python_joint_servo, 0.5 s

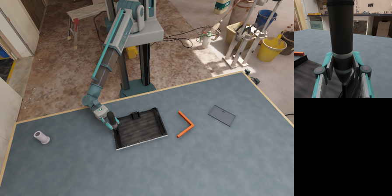R joints 38 65 105 105 100 -71 63, 723 -262 146, 86 51 2, 51 -86 0, 34. Torso joints 690. Base. Camera 1177 -179 909, -59 14 -79, 27 96 -3
arm.servo_j([0.671, 1.141, 0.105, 0.105, 1.744, -1.247, 1.106])
arm.gripper.move(0.034)
torso.move(0.690)
base.move(0.000, 0.000, 0.000)

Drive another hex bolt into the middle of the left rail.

arm.servo_j([0.673, 1.133, 0.106, 0.106, 1.750, -1.252, 1.096])
arm.gripper.move(0.000)
